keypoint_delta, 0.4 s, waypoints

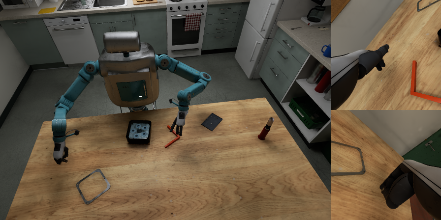R -607 1010 522, -4 100 -2, -14 -3 -99, 0, tips 21 44 81, 17 48 125, 6 44 74. L 66 1000 726, 0 100 -1, 14 1 99, 0, tips 64 -96 79, 23 -80 105, 5 -84 111. Base. Camera 1902, -2 75 67, 100 3 0

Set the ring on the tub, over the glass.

R598575431485498451470489458t500500500i500500500m500500500 L500500500t500500500i500500500m500500500 B500500500
